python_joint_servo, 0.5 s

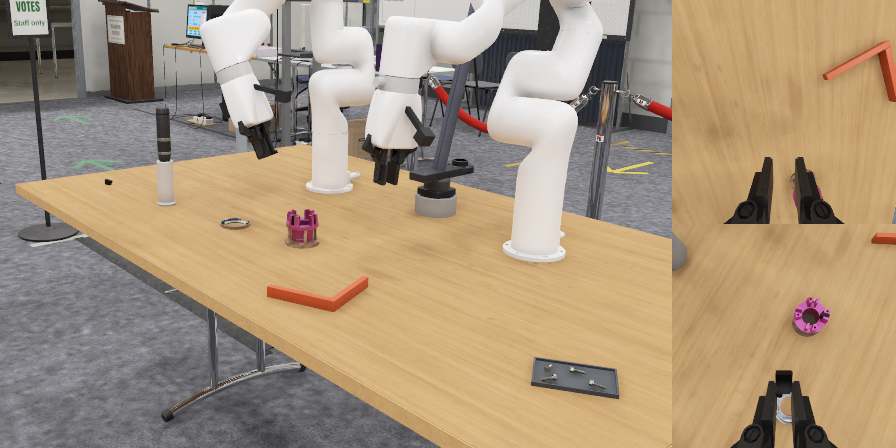R joints 72 -12 -52 134 16 58 -104, 411 -137 187, -19 35 -92, 90 44 -2, 13. L joints -11 -36 35 152 24 55 -91, 357 191 187, 9 -3 -100, 99 -11 10, 20. Camera 1348 1200 510, -62 -73 -29, -76 65 2
right.servo_j([1.252, -0.212, -0.915, 2.335, 0.277, 1.018, -1.823])
right.gripper.move(0.013)
left.servo_j([-0.191, -0.628, 0.603, 2.654, 0.415, 0.968, -1.581])
left.gripper.move(0.020)

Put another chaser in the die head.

right.servo_j([1.073, 0.470, -0.896, 1.764, 0.982, 1.685, -2.387])
right.gripper.move(0.000)
left.servo_j([0.042, -0.564, 0.500, 2.611, 0.608, 0.651, -2.011])
